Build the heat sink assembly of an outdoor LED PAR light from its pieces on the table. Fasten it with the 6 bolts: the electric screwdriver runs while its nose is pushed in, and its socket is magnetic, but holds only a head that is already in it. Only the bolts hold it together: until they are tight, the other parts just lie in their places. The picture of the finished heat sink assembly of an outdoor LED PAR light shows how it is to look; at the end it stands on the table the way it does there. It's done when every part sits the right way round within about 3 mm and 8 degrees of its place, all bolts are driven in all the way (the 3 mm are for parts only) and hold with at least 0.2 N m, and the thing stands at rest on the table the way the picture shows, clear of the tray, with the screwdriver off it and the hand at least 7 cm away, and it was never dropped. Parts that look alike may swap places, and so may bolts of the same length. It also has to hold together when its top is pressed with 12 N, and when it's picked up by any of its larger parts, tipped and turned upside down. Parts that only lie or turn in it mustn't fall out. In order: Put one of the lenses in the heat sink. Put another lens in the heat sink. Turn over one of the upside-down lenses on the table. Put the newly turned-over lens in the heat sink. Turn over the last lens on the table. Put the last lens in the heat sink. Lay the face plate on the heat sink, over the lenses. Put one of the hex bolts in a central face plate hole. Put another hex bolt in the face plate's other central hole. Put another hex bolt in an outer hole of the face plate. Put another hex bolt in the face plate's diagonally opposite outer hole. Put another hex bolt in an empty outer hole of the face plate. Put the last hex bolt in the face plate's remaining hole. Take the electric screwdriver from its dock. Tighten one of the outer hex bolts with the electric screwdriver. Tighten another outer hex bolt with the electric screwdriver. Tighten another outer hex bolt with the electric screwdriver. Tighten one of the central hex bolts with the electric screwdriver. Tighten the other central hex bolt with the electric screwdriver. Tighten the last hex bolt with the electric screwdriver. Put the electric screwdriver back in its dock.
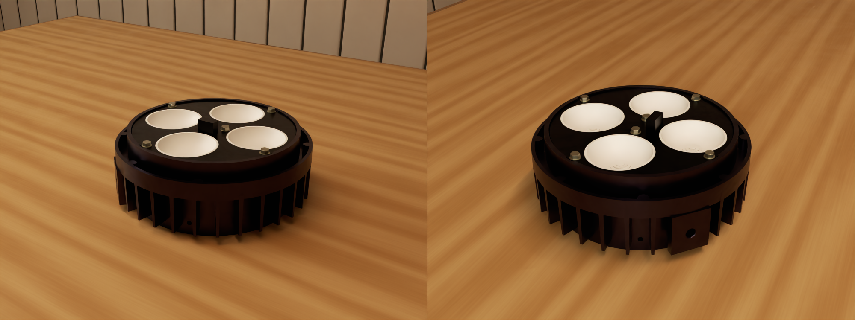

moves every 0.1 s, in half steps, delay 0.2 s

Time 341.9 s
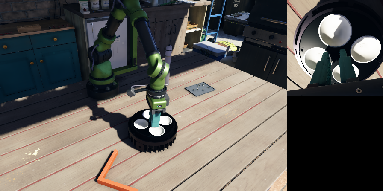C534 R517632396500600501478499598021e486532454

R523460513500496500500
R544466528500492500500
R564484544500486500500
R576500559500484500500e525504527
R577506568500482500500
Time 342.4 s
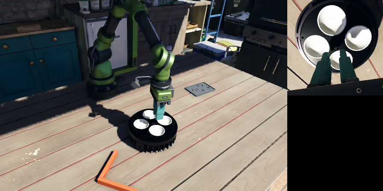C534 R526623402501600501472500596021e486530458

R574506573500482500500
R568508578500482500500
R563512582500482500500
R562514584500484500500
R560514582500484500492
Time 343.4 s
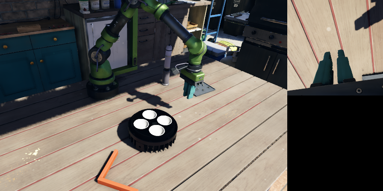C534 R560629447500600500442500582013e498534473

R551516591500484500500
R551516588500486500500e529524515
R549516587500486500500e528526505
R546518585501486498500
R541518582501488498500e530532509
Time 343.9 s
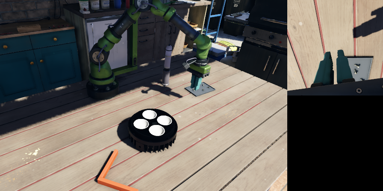C534 R574634472499600500431500572013e506540480

R535516573500490500500
R528516558500492500500e525528503
R520520548501492498500
R515522532
R508522520500498500500e514518497
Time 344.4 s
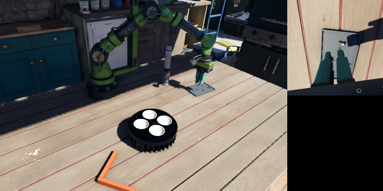C534 R582638490499600500425499566013e513548482

R504518508
hold
R499502502
hold
hold
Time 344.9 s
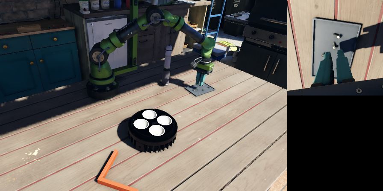C534 R584642494499600500424500565013e515551482

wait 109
R500506500
R500516500
R499524502
R501526503
R501524503
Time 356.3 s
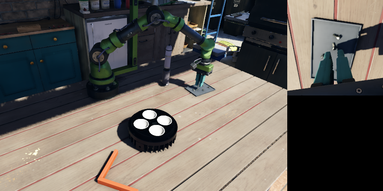C534 R584646494499600500424500565013e516552482

R502518501
R500512500500502500500
R500506500
hold
hold
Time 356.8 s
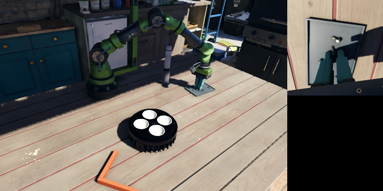C534 R584650494499600500425500566013e518554483

hold
R500500500500500500487
hold
hold
hold
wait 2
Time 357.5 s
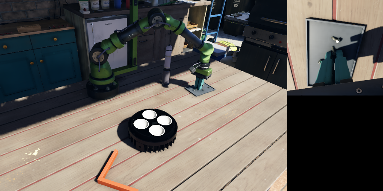C534 R584650494499600500425500566008e518554483

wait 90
R501490498
R501474498
R499456497
R497442493501500498500
R492434480504506498500
R482432456508512496500
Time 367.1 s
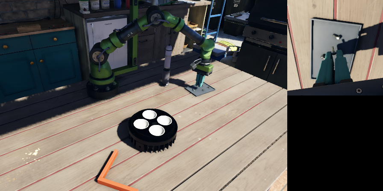C534 R584639493501600501425500566008e515550482

R470442434511518491500
R461458420512524486500
R454472415512526486500
R452480411513528485500
R452486411511528484500
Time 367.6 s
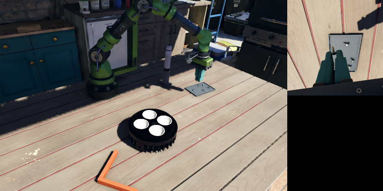C534 R574626473513599510440500580008e499535471

R452488414510528482500
R456488416510530482500
R460490417509530480500
R460492417506528480500
R458492420506528480500
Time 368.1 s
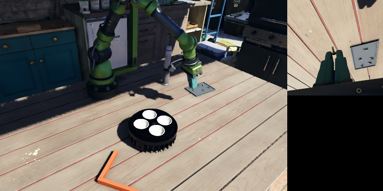C534 R563623451532594513463500593008e482527463

R457494422506530480500
R454494422505530479500
R453494424503530478500
R454494425500530478500
R454494429500528478500
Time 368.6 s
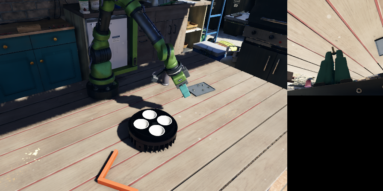C534 R550622429554584505490500600008e469524459

R452496433500528478500
R446498434499530477500e472498495
R439496436496530478500
R437498440495528479500
R438502445495528479500
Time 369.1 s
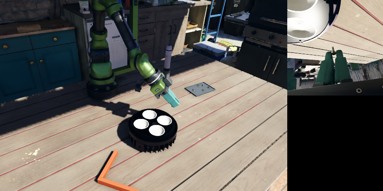C534 R536620410569571487519500598008e461523457

R441502452494526481500
R444500462493524485500
R452504472494520488500
R461508478494516488500
R471514485496510492500
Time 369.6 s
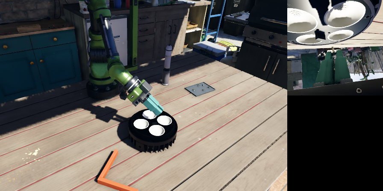C534 R520621398574558466541500591008e456523455

R484518491498506496500
R492516497
hold
hold
hold
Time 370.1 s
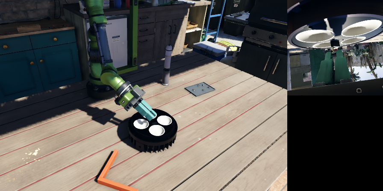C534 R516625396574554461546501589008e456525451

hold
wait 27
Re514500505
Re524498507
Re526500508
Re526500508
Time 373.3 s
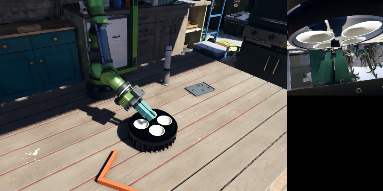C534 R516625396574554461546501589008e459525452

Re528500509
Re528502509
Re527502506
Re527502506
Re529504508
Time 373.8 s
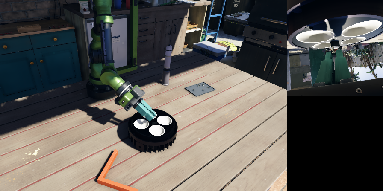C534 R516624396574554461546501589008e466525454

Re530504509
Re532506510
Re535506509
Re536508510
Re538510512
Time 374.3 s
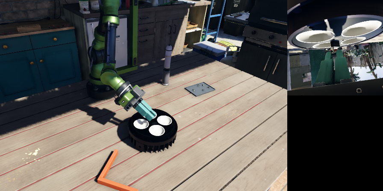C534 R516624396574554461546501589008e475526457

Re543512512
Re547516513
Re549520514
Re553524515
Re557528515
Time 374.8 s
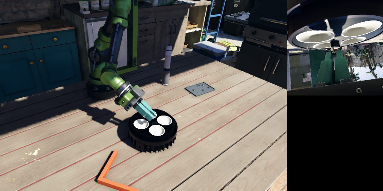C534 R516624396574554461546501589008e487530461

Re561534517
Re564540517
Re564548517
Re564554517
Re560558515
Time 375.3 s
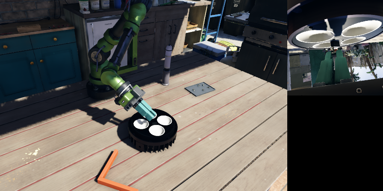C534 R516624396574554461546501589008e503540466

Re559564514
Re555570511
Re551574511
R502502501498502496500e538564504
R502504501498502489500e521540495
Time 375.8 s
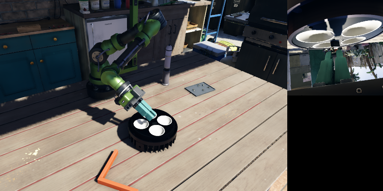C534 R516624396574554461546501589008e519558470

R501506503495502487500
R499504502486502488500e503512488
R498504503483500493500e512528494
R498504503485498494500e525564503
R499504502486498495500e540620513
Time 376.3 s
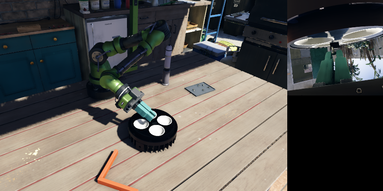C534 R515626397579542455547505588008e523566468

R499502502486498495500e537664523
R501502503483498493500e519666525
R501502503481498492500e502632518
R499502504481496492500e493600514
R499500504481496492500e488580511
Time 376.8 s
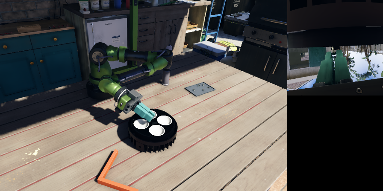C534 R515626397582531451546516587008e530604474

R499502504478496492500e488564511
R498504503483496493500
R499504502491498496500e492528504
R501504503
R501504503e497512508
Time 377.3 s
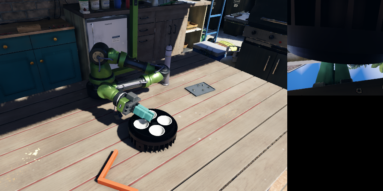C534 R515627398585519450545526586008e527619476

R501502503
R501502503503500499500
R500502500507500497500
R498500499512500494500
R498500499518500491500e487534494
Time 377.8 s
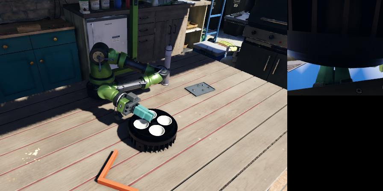C534 R515628399585519450545524586008e526621477

R499502497522500489500
R498502496522500489500
R498502496522500489500
R499504497520500489500e484532491
R499504497515500493500
